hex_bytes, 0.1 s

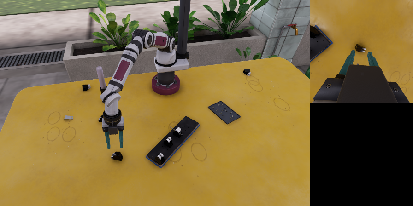R -184 764 569, -6 99 -13, -99 -8 -14, 40. Camera 860, -2 68 73, 100 2 0

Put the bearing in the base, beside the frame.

7478EA8187C17EE6A2807
